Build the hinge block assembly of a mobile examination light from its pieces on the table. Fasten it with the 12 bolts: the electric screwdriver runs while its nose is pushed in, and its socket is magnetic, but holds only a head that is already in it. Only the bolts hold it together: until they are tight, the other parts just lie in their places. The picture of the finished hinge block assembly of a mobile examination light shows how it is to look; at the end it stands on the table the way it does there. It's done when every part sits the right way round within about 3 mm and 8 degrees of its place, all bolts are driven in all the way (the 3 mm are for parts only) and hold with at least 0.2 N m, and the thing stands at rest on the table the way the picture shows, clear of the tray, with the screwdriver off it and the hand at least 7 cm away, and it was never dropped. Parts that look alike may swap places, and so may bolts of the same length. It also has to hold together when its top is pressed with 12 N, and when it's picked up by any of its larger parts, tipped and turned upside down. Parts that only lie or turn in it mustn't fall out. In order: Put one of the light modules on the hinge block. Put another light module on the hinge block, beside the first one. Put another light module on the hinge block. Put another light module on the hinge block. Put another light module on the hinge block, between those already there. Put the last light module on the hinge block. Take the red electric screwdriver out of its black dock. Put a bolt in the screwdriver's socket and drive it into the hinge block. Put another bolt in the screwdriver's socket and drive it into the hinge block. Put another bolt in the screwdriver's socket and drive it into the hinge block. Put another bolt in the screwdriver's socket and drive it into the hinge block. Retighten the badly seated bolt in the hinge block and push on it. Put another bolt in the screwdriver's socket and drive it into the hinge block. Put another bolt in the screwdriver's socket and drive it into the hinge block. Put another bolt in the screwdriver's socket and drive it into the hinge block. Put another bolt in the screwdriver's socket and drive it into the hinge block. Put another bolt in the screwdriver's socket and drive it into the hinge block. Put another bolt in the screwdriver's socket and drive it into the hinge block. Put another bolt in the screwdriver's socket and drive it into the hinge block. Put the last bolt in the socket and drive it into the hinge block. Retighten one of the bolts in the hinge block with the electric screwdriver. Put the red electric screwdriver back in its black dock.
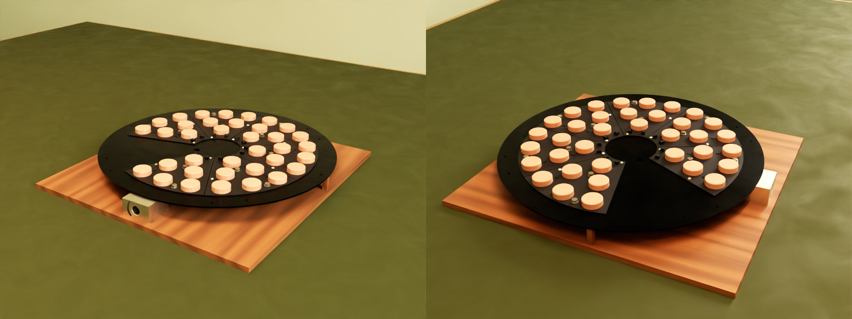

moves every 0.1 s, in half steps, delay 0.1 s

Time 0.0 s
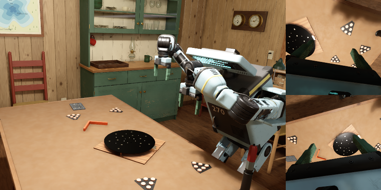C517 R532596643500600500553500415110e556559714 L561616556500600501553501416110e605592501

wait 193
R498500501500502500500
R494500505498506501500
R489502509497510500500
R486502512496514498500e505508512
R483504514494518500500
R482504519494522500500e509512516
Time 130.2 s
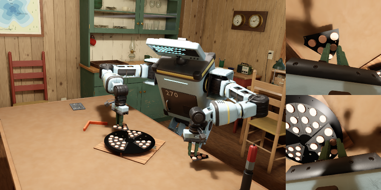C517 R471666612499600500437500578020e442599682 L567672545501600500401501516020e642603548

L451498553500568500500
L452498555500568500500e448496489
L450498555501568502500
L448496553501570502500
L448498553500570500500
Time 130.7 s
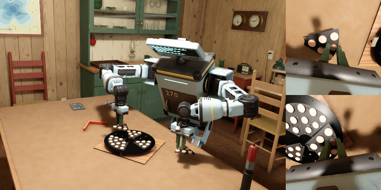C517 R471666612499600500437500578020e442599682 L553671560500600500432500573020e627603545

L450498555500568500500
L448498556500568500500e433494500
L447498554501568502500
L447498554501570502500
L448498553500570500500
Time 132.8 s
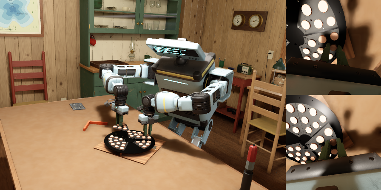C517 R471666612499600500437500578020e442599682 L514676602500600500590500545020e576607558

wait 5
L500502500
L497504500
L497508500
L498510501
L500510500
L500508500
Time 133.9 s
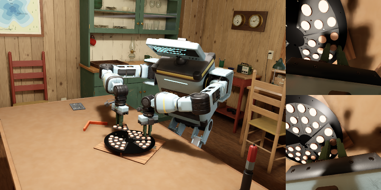C517 R471666612499600500437500578020e442599682 L513677602500600500590500545020e575608559

L500508500
L500506500
L500506500500500500500
hold
L502504499500500500514
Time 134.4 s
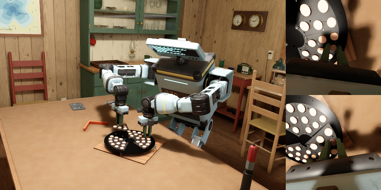C517 R471666612499600499437500578020e442599682 L513679602499600500589501545020e576608559

L502504499502500499508
L500502500
hold
hold
hold
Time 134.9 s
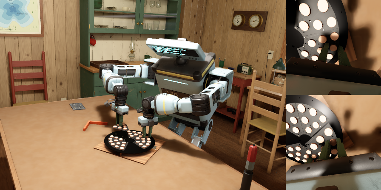C517 R471666612499600499437500578020e442599682 L513679602499600500589500545028e576609559

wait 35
L500498500
L500496500
L502486499
L505474493500500500505e505476496
L515462484500498500500
L529454472500496500500
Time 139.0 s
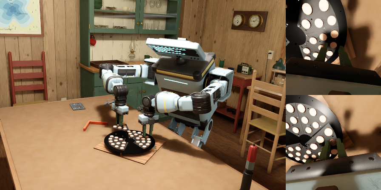C517 R471666612499600499437500578020e442599682 L515673600499600500589501545033e578604557

R500502500 L544452456500494500500
L555448441500492500500
L563450435499492498500
L563452435499492498504
L563454435502490499500
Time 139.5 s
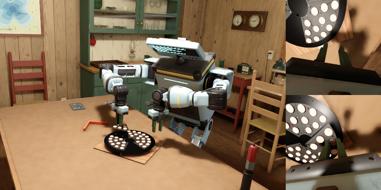C517 R471666612499600499437500578020e442599682 L530660585499600500586501551034e597596548

L564456433502490499505
L564454433500490500500
L564454433499490498500e583474494
L563454435500492497500
L563454435500492497505
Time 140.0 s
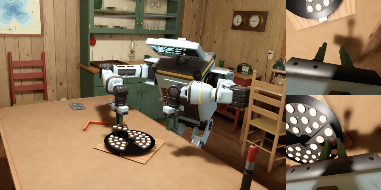C517 R471666612499600500437500578020e442599682 L547647567499600500581500559039e621591545

L563454432500490500500
L563454432500490500500
L564456433499490498500e567486513
L564456433499490498505
L564456433500492500500
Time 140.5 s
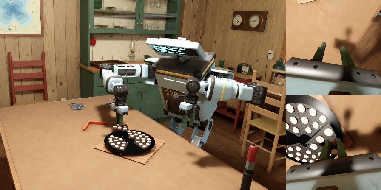C517 R471666612499600499437500578020e442598682 L565634548499600500575501566049e642587548

L564456433502492499500
L563452432499490498500
L563456432499490498504
L563460432499490498500
L564466431500490500503
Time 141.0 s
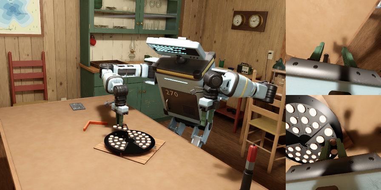C517 R471666612499600499437500578020e442598682 L582622529500600500569500572053e653587552

L566478429500490500500
L569488430499490498503e520496511
L569496430499490498500
L569500427499490498500
L567504425499490498500
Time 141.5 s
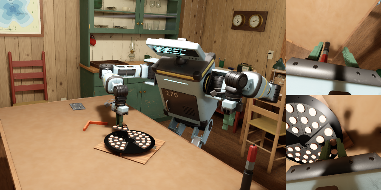C517 R471666612499600499437500578020e442599682 L601619510499600501562500579059e658587555

L569506424499490498504
L564504431499490498500
L555504441499492498500
L540504457499494498500
L525502470
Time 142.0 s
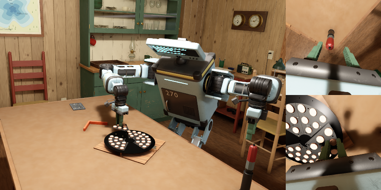C517 R471666612499600499437500578020e442599682 L617620493500600501555499583063e657588554

L511500485498498501500
L502500496498500501504
hold
L500500500499500498497
hold
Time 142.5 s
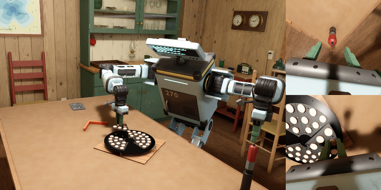C517 R471666612499600500437500578020e442599682 L619620491500600500555500584066e656588554

hold
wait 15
L499502498500498500503
L499508498500494500500
L499518498501490502494
L500528497501482502500
